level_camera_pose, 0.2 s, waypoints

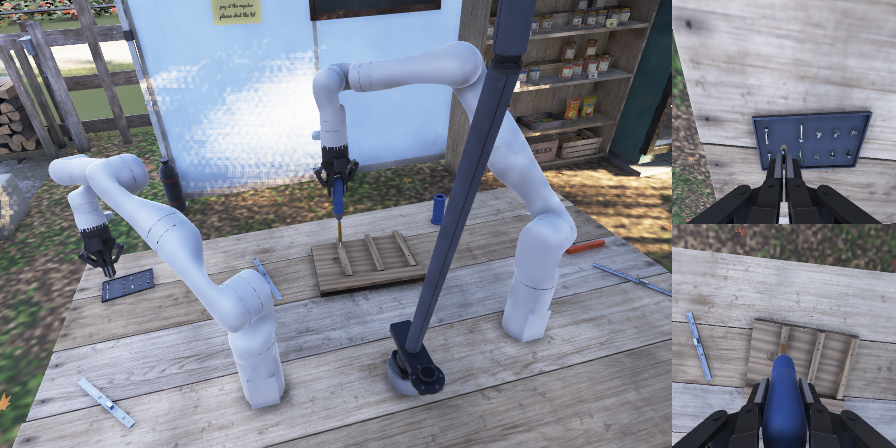R -25 590 1058, 1 100 0, 94 -1 34, 32. L -719 772 946, 9 97 -24, 94 0 35, 2. Camera 1596, -3 56 83, 100 5 0
R494648515501600500594499534032 L320693487509597476594500535002

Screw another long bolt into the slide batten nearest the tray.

R494649515501600500594499534022 L320693487509597476594500535000
